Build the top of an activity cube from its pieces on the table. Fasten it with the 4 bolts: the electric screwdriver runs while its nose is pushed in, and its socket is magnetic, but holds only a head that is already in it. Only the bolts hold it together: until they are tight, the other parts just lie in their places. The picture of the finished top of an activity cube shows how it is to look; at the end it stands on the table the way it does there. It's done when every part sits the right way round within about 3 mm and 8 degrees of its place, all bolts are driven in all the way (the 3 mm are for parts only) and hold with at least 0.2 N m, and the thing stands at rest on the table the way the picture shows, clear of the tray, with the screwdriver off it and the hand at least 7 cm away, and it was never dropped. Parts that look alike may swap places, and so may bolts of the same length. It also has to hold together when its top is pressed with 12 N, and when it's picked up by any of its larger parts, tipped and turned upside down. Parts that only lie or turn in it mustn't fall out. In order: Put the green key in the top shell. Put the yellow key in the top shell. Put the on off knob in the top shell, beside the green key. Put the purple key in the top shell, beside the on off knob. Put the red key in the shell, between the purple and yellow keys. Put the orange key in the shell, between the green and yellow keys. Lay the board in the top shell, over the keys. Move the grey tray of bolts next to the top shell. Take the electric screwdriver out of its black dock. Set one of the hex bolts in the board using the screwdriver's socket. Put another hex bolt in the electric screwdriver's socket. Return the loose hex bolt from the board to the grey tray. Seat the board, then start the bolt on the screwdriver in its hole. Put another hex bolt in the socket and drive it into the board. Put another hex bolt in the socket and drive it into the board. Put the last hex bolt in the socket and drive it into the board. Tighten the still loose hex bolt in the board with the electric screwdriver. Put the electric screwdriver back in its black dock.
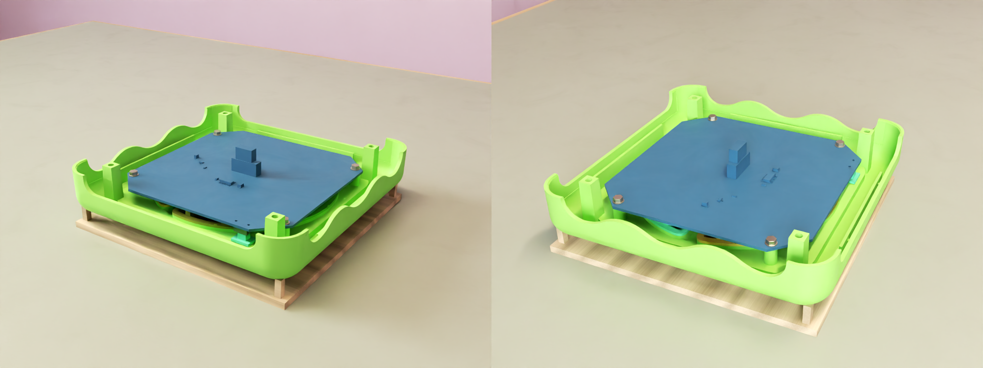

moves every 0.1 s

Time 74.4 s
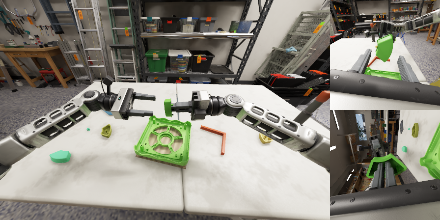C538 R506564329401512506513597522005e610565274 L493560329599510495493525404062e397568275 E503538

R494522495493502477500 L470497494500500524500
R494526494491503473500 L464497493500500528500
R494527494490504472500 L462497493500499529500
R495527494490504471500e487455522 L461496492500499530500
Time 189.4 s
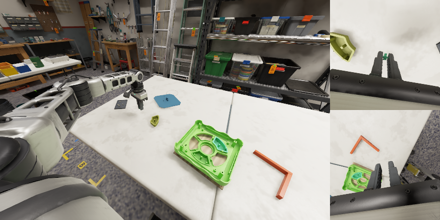C538 R613553266500600500501500400017e627523200 L464610390499600501425499566012e432546326 E530538

L500491500500468500500
L500492500500468499500
L500494500500469499500
L500495500500469500500
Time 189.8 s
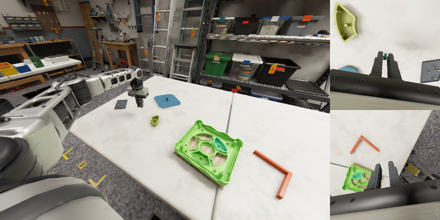C538 R613553266500600500501500400017e627523200 L464606390499600501403499523012e431546326 E530538

L500496500500468500500e501496501
L499499500500468500500
L497501500500469500500
L498504500500469500500
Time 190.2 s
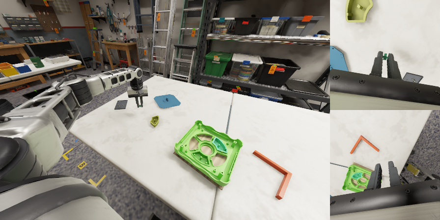C538 R613554266500600500501500400017e627523199 L464606390499600501403499475012e431546326 E530538

L500504501500468500500
L500505500500468500500
L500506500500468500500
L500507500500469500500e501500501
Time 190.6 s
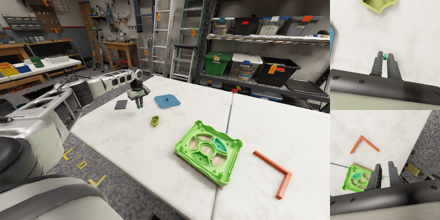C538 R613554266500600500501500400017e627523199 L464608390498600500426499432012e432547326 E530538

L500508500500469500500
L500508500501468501500
L500510500501468501500
L500511500500469500500
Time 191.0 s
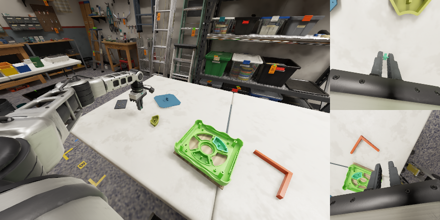C538 R613553266500600501501501400017e627523200 L464611390498600500466499406012e433547326 E530538

L500511499500469500500
L500510499501468500500
L500510500501468500500
L500511501500469500500
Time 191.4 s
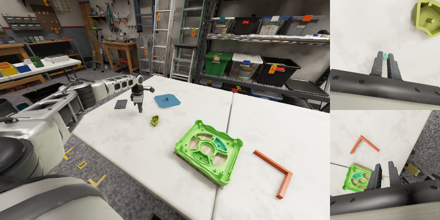C538 R613553266500600500501500400017e627523200 L464616390498600499514499401012e434550326 E530538

L500511500500471501500e505502501
L501511499500476501500
L501511500501483500500
L500512500500491500500
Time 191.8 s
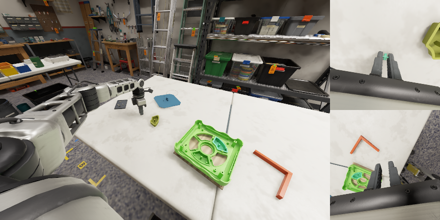C538 R613553266500600500501500400017e627523200 L464621390497600499548500412012e436552327 E530538

L499510501500497500500
hold
hold
L500501500
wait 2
R500500500
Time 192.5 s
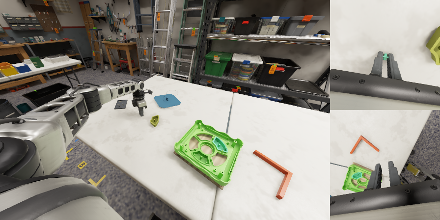C538 R613553266500600500501500400017e627523200 L464624390498600499551500414012e437553327 E530538

L500501500500500500514
hold
hold
hold
L500498500
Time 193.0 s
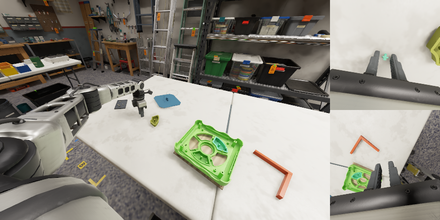C538 R613553266500600500501500400017e627523200 L464624390498600499551500414026e437553327 E530538

L500490500
L501482500
L501480500
L500483501
